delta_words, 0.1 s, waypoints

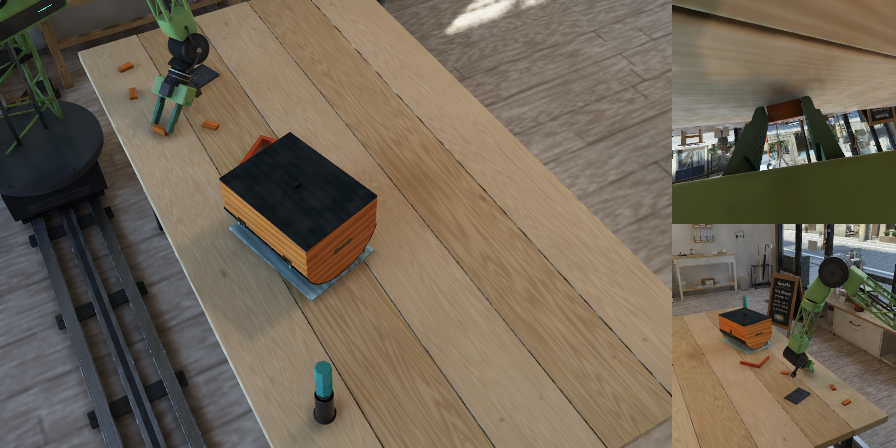R -502 1355 1461, -36 71 -61, 87 0 -50, 43. Base. Camera 1368, -1 77 63, 100 1 0

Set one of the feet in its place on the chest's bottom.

R right 4 up 35 near 1 close 10 B500500500
